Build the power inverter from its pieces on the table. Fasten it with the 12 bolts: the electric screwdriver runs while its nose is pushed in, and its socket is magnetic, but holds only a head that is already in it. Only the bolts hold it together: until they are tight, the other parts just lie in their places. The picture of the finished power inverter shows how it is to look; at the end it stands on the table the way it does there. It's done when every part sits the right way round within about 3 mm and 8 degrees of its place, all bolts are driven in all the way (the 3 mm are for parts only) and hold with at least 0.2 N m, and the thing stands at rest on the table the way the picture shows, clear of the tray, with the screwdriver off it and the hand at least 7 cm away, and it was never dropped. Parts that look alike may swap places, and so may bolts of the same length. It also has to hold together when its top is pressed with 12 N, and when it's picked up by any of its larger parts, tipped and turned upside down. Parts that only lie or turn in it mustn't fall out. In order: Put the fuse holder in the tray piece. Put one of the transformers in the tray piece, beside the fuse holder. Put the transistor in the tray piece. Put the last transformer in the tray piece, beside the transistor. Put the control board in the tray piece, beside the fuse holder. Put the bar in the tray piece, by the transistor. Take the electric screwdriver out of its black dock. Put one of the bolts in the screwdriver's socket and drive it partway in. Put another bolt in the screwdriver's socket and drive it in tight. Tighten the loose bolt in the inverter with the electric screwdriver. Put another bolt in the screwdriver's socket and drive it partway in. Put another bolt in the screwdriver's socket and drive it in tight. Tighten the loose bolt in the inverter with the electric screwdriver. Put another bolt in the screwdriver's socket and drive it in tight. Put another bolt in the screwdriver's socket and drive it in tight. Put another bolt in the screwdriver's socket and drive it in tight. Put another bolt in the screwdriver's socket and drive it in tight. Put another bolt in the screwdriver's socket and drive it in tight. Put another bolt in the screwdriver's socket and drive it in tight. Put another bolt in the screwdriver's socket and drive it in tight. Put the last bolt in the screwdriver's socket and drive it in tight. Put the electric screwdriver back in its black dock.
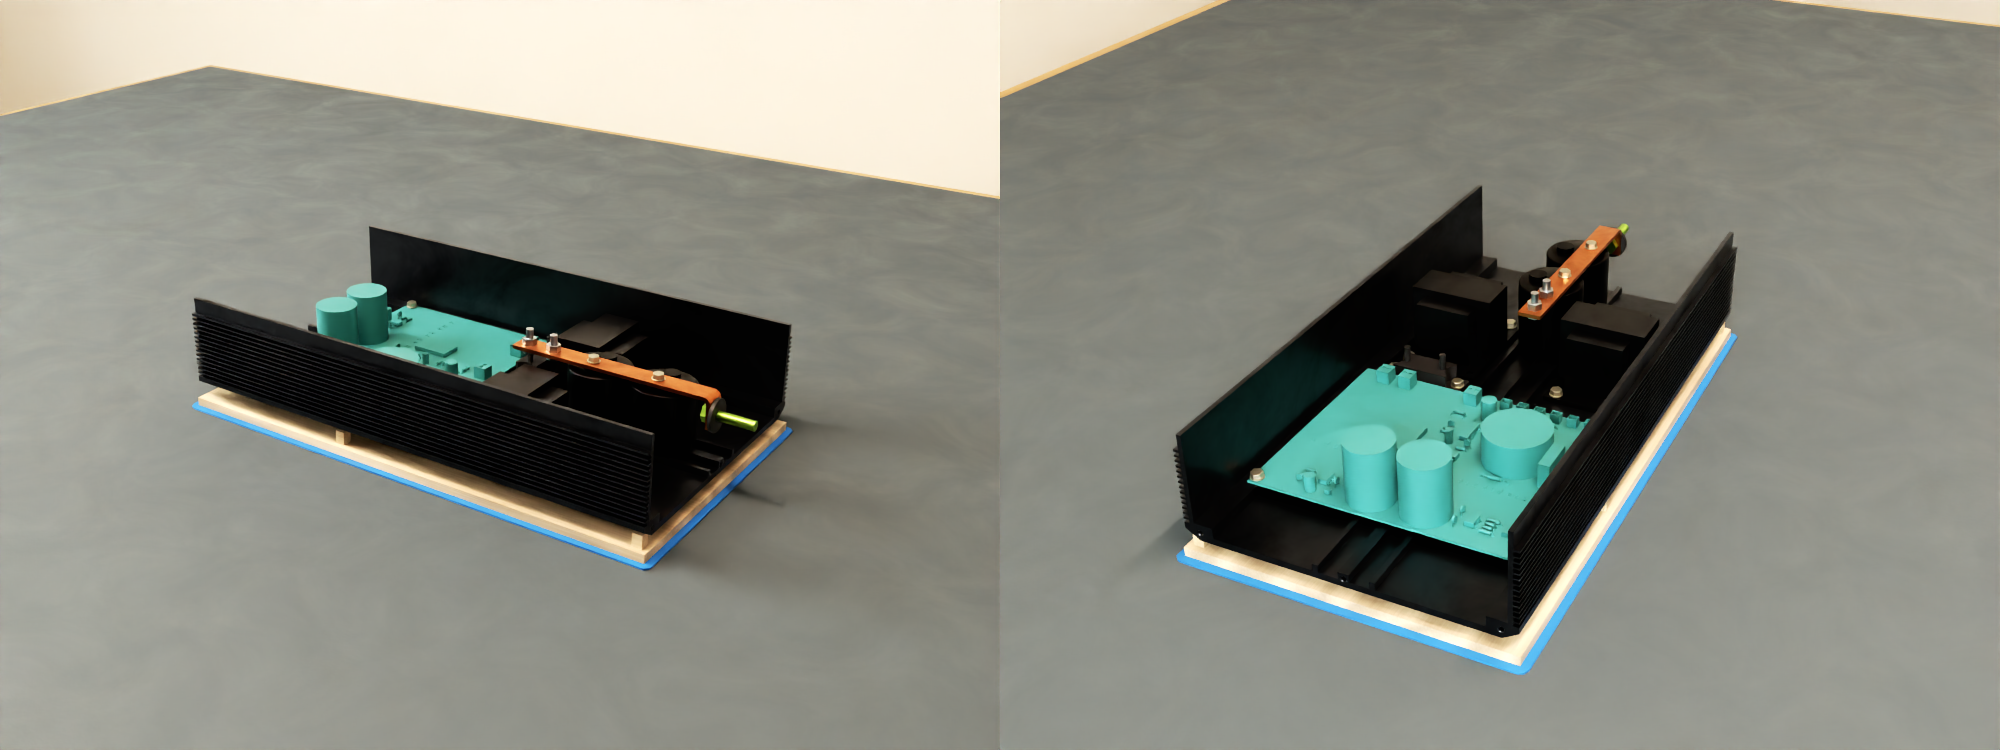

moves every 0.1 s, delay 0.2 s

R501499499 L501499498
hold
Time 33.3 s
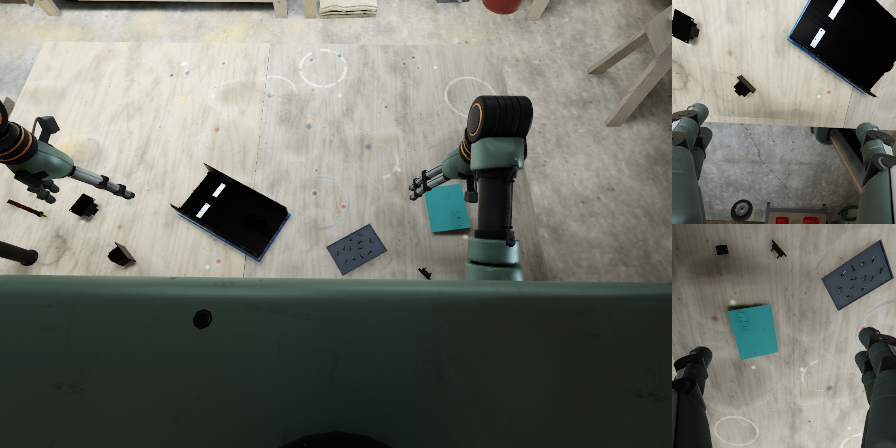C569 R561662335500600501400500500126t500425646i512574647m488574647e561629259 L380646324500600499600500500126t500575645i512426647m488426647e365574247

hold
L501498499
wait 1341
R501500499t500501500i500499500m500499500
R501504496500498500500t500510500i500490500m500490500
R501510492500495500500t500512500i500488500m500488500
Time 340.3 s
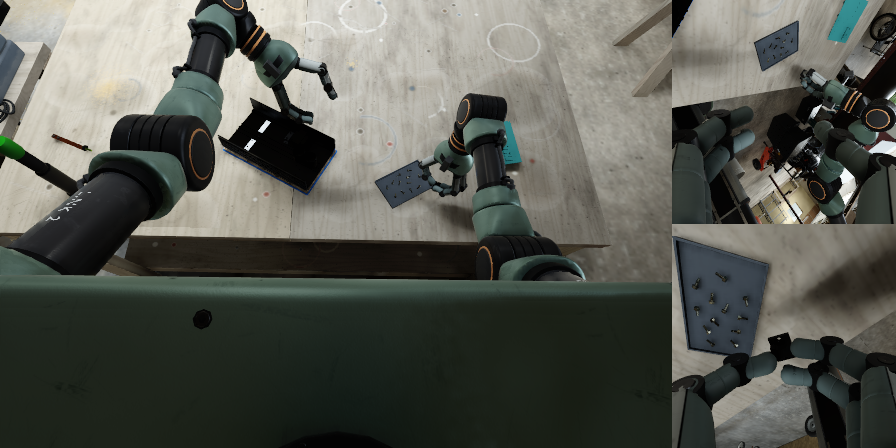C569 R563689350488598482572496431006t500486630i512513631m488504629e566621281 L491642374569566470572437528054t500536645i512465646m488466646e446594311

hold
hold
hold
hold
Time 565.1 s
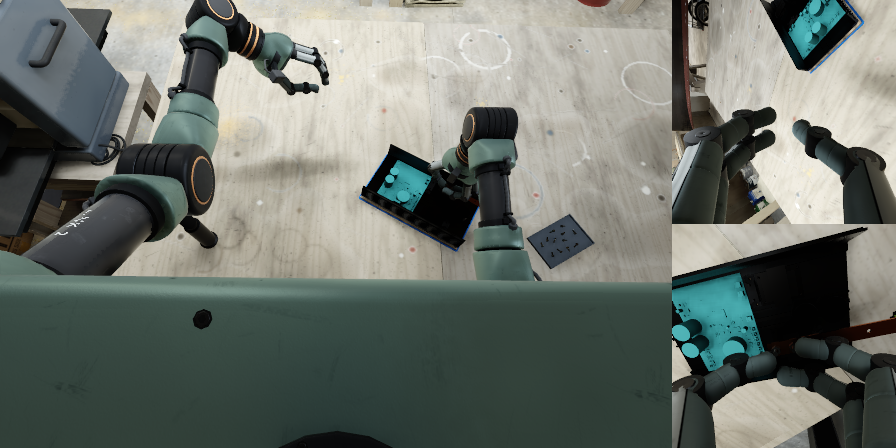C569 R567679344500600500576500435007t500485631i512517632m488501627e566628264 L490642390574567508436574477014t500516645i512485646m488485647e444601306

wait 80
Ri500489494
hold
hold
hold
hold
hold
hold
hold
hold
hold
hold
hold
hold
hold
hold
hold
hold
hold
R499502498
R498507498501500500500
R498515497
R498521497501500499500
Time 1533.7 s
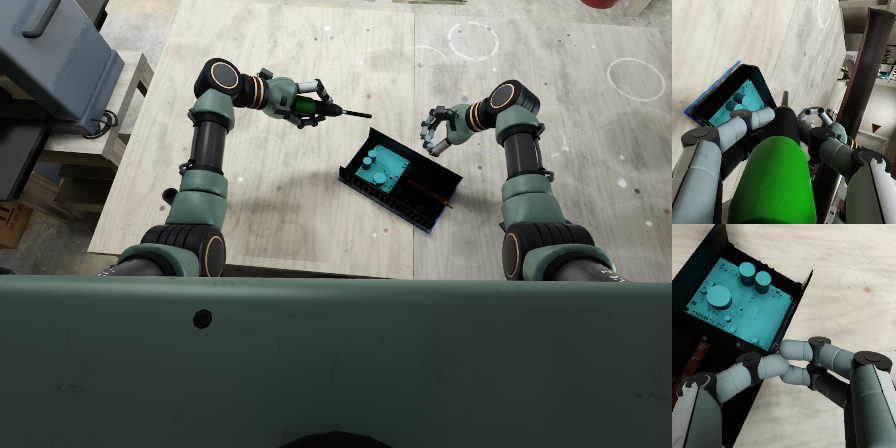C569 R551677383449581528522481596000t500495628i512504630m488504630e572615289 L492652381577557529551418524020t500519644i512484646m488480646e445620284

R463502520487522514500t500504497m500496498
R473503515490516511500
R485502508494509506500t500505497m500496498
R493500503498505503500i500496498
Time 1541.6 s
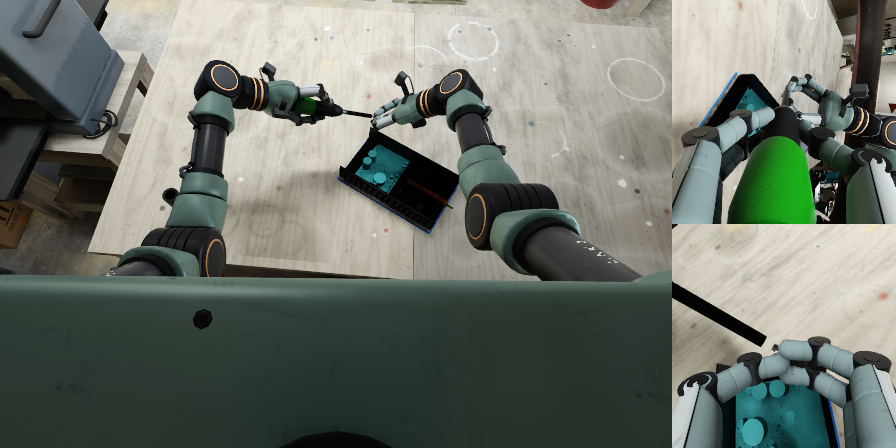C569 R525675392438572530561520577000t500496629i512504630m488503630e561611296 L493652381577556530560420496020t500519644i512484646m488480646e446621283

L500498498504502501500
R500498498 L500498498
hold
hold
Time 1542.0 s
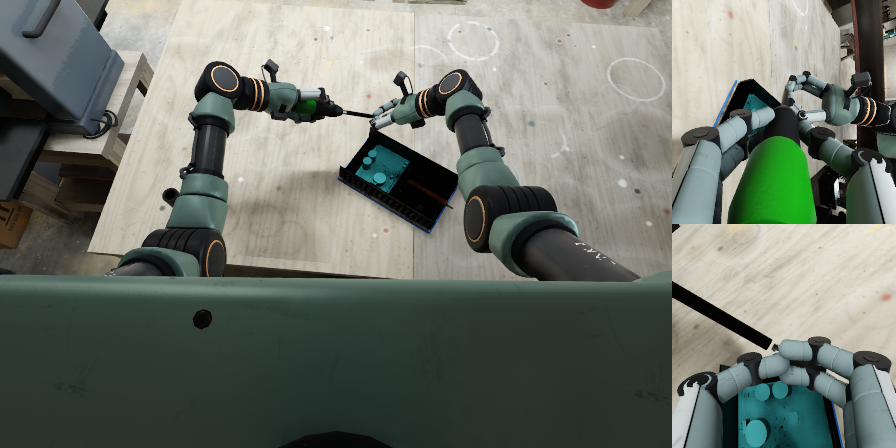C569 R525675391438572530561521577000t500496629i512504630m488503630e561611296 L493652381577555531561422486020t500519644i512484646m488480646e446621282

hold
hold
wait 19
R499497498
R499496498 Lt500471486
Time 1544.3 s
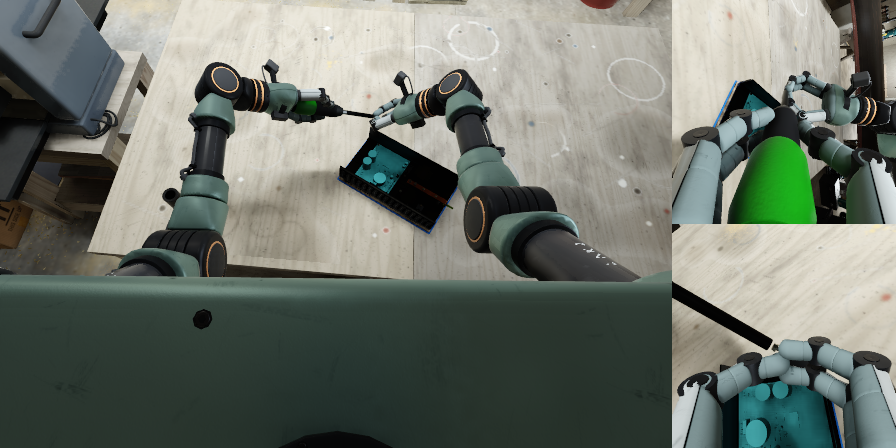C569 R525675391438572530561520577000t500496629i512504630m488503630e561611296 L493652381577555531561422487020t500519644i512484646m488480646e446621282

R499497497
R499498498
R499498498 L499498499501501501500
R499498499 L499498499502502501500
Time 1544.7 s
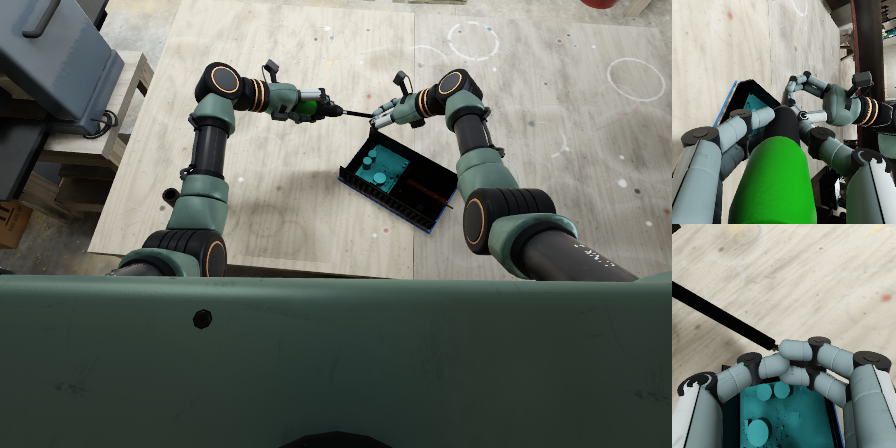C569 R525674391438572530561521577000t500496629i512504630m488503630e561611295 L493652381577555531561422487020t500519645i512484646m488480646e446621282

L500498498502502501500
R499498498 L500498498502501501500
R499498498 L500498498503501501500
R499497498 L500498498503502501500
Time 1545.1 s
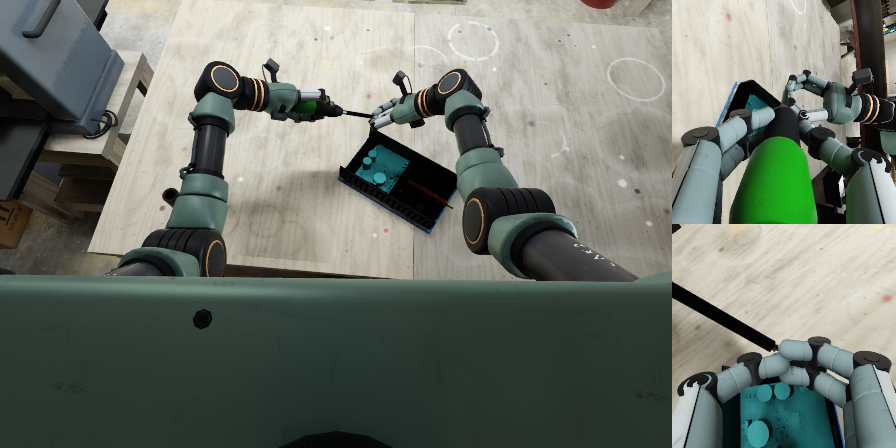C569 R525674391438572530561520577000t500496629i512504630m488503630e561611295 L493652381577556530562423483020t500519645i512484646m488480646e446621282

L500498498503502501500
R500497498 L500498499502501501500
R500497498 L500498499502501501500
L500498499502502501500
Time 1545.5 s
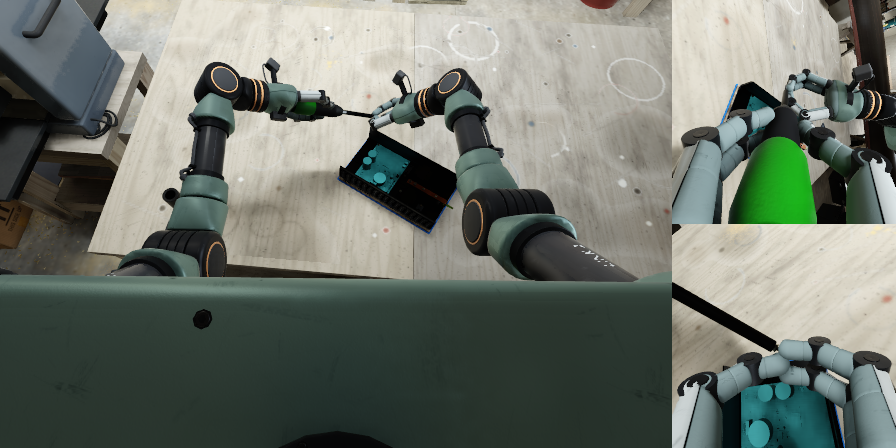C569 R525674391438572530561520577000t500496628i512504630m488503630e561612295 L492652381577556531563425479020t500519645i512484646m488480646e446621282

R499497498 L500499499502502501500
L500499499503501501500
R498498498 L501499499503501501500
R498499497 L501499499502502501500
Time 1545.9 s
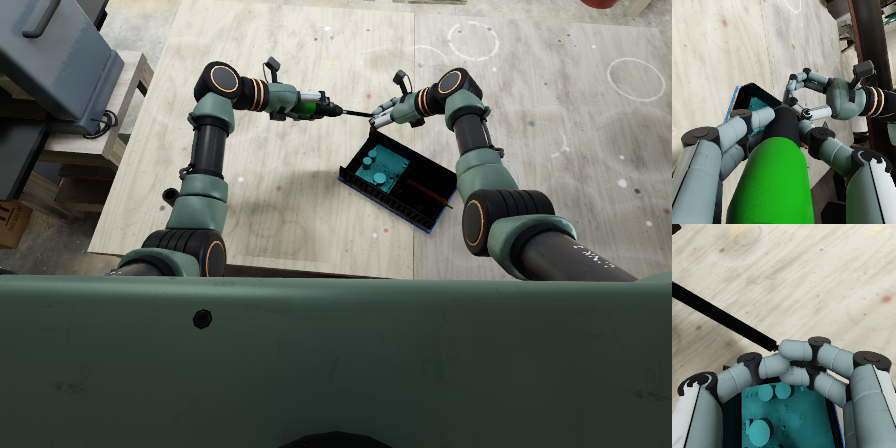C569 R525673391438572530561520577000t500496628i512504630m488503630e561612295 L492651381577555531563427474020t500519645i512484646m488480646e446621282

L501498499502502501500
R498498498 L501498499502501501500
hold
hold
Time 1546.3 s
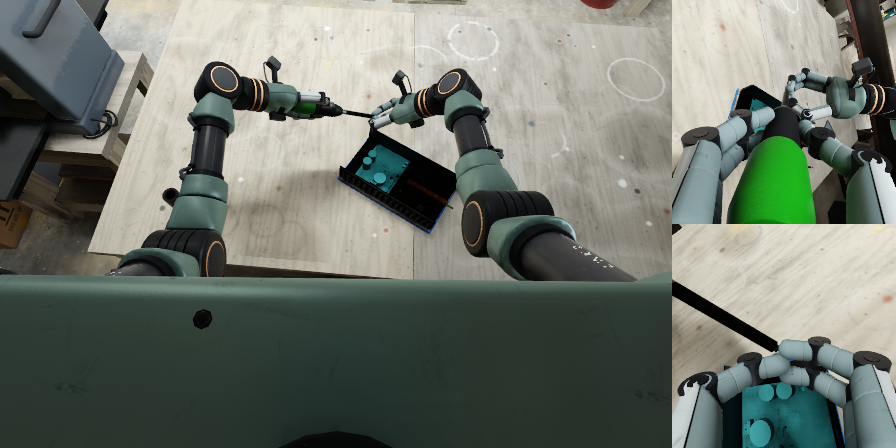C569 R524674391438572530561520577000t500496628i512504630m488503630e560612295 L492651381577555531563428471020t500519645i512484646m488480646e446621282

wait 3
Rt500503499i500497499m500498499
Rt500502499i500498499m500499499
Rt500501500
R500499499i500499500m500499500
R501499499t500500499
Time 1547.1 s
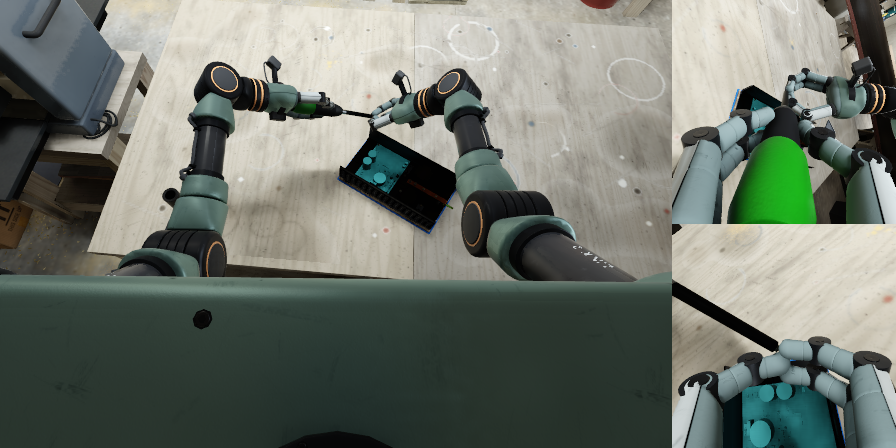C569 R524674391438572530561520577000t500496629i512505630m488504630e560612295 L493651381577556531563428471020t500519645i512484646m488480646e446621282

R502499499
R503500499t500500499
R503500499t500501500
R502499499t500501500
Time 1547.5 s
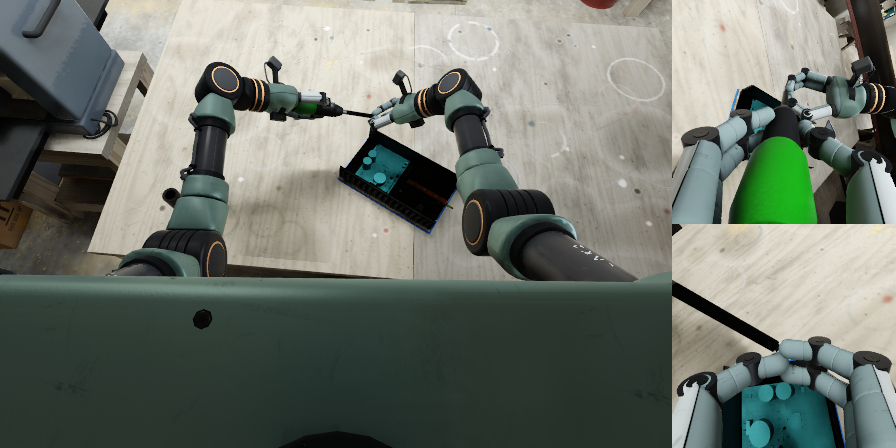C569 R525674391437572530561521577000t500495629i512504631m488504631e561611295 L493651381577555531563428471020t500519645i512484646m488480646e446621282

hold
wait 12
R501499499
R502500499
hold
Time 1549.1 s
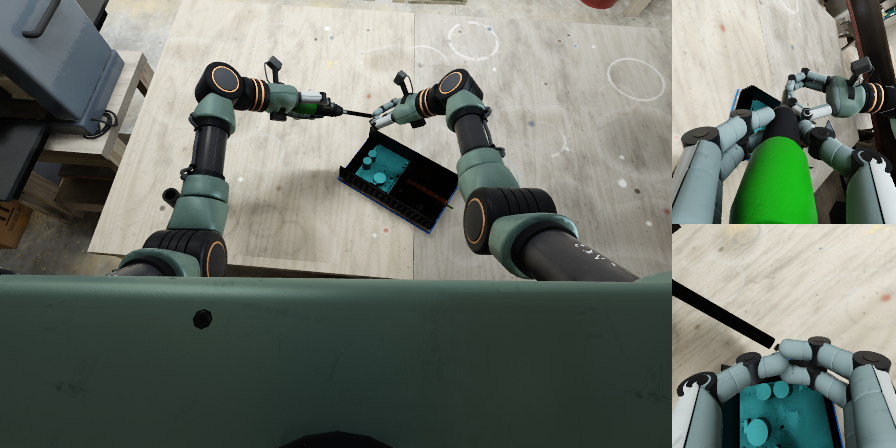C569 R525674391438572530561520577000t500495629i512504631m488504631e561611296 L493651381577556531563428471020t500519645i512484646m488480646e446621282

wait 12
Ri500499499
Rt500503498i500498498m500497498
R501499499
R507503501
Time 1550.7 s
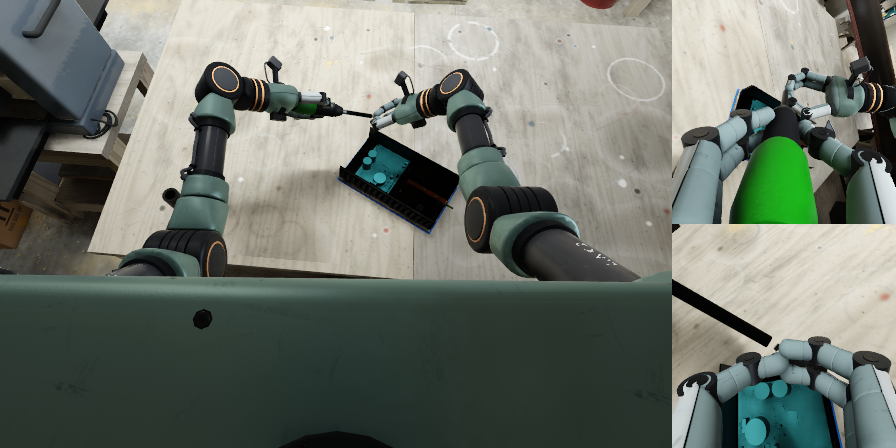C569 R526675391438572530561520577000t500495629i512504631m488503631e561611296 L493651381577556531563428471020t500519645i512484646m488480646e446621282

R513507503
R516511504
R516510504
R509504501
